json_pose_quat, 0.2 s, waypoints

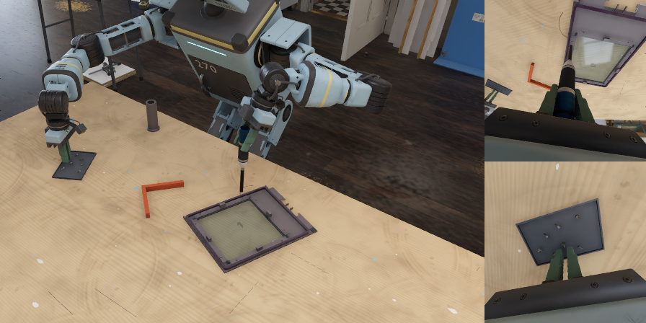R 648 -207 30, 0 1 -100, 88 47 0, 9. L 440 349 216, 38 -19 -90, 43 91 -1, 30. Base. Camera 1368 994 989, -66 -46 -59, -59 81 4
{"right": {"position": [0.648, -0.207, 0.030], "rotation": [0.001, -0.515, -0.857, -0.003], "gripper": 0.009}, "left": {"position": [0.440, 0.349, 0.216], "rotation": [0.212, 0.212, 0.953, -0.051], "gripper": 0.030}, "base": [0.000, 0.000, 0.000]}

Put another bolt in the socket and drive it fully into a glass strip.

{"right": {"position": [0.648, -0.208, 0.030], "gripper": 0.010}, "left": {"position": [0.439, 0.349, 0.212], "rotation": [0.211, 0.212, 0.953, -0.050], "gripper": 0.000}}
